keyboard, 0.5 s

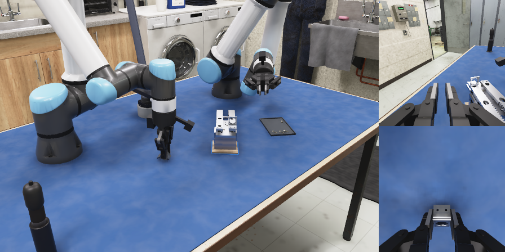R -85 561 977, -1 100 0, -24 0 -97, 25. L 248 403 1113, -18 15 -97, -97 11 20, 13. Camera 592, -1 44 90, 100 1 0

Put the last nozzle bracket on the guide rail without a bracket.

R> d7 r29 i2 e4 l2 x10 L> a4 r11 s25 i9 e10 j4
